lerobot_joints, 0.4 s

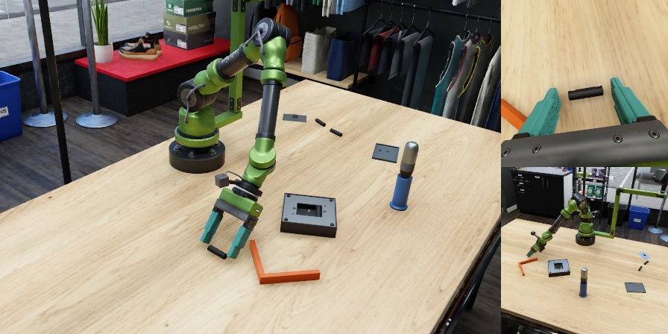R joints -7 45 -39 114 -43 22 -79, 344 -302 24, -3 -64 -76, -100 4 0, 72. Camera 931 -1024 732, -51 72 -48, 80 60 5
{"j1.pos": -7.3, "j2.pos": 44.8, "j3.pos": -39.3, "j4.pos": 113.6, "j5.pos": -42.7, "j6.pos": 22.3, "j7.pos": -78.8, "grip.pos": 76}

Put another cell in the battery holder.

{"j1.pos": -7.3, "j2.pos": 45.1, "j3.pos": -39.3, "j4.pos": 113.5, "j5.pos": -42.6, "j6.pos": 22.1, "j7.pos": -78.6, "grip.pos": 34}
